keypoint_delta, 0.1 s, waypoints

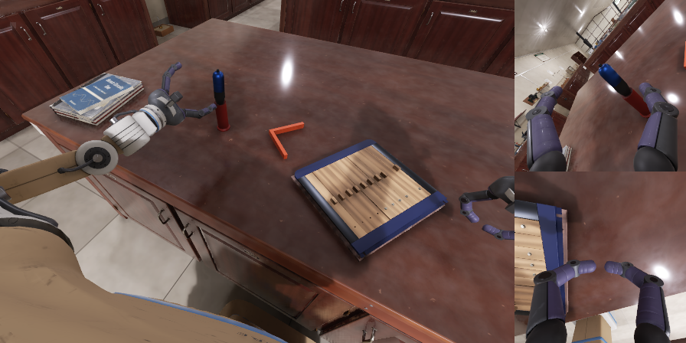R 493 471 234, 0 100 0, 58 0 -82, 11, tips 0 -14 130, 0 14 130. L -172 339 583, 46 4 89, 62 70 -35, 120, tips 0 69 146, 0 -68 147. Base. Head 28 50. Camera 545, 0 77 64, 100 0 0

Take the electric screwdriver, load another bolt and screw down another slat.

R501500500502500497497501504t500500500i500499500 L560540481491437533409575504t500499500i500500500 B500500500 E499500
